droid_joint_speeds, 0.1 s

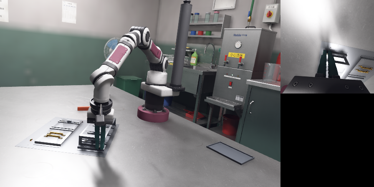R joints -33 61 65 -27 75 135, 415 237 26, -10 -17 -98, 86 -51 0, 4. Camera 711 862 376, -57 -79 -22, -82 56 10

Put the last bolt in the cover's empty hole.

[-0.01, 0.00, -0.04, -0.04, 0.08, -0.01, 0.75]
